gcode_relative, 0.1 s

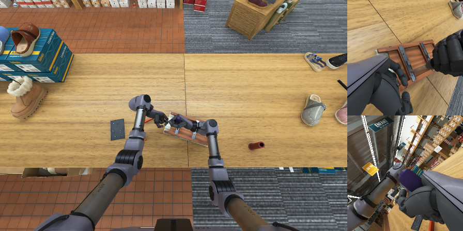R 412 30 976, -46 89 8, 89 44 14, 0, tips 35 64 103, 21 39 66, 5 38 66, -11 33 63, -26 31 60. L 441 61 868, -80 -40 -44, -60 53 60, 3, tips 16 -33 109, 22 -60 110, 5 -43 74, -11 -40 66, -27 -38 59. Base. Head 0 69. Camera 216 0 1645, 36 0 -93, 0 -100 0

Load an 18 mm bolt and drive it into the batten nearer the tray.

T1 G91 G1 X-0.1 Y0.2 Z-0.3
T2 G91 G1 X0.0 Y0.0 Z0.0 A0.0 B0.0 C0.0 S3.0
